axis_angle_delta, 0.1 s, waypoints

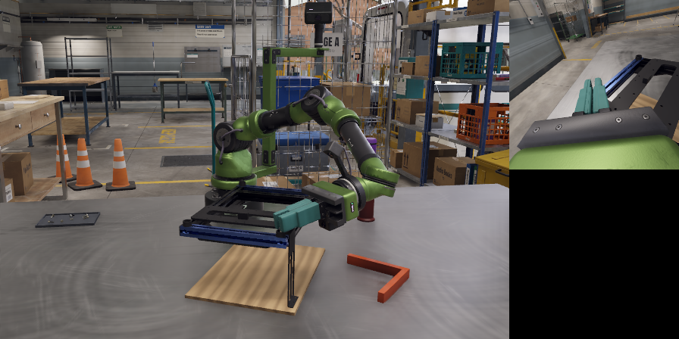R 436 -403 166, -39 -90 -19, -92 39 0, 6. Camera 859 -1052 431, -58 78 -22, 80 60 0

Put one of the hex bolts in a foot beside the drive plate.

rotation: -0.49 -0.87 -0.08 0.8; gripper: 2.0
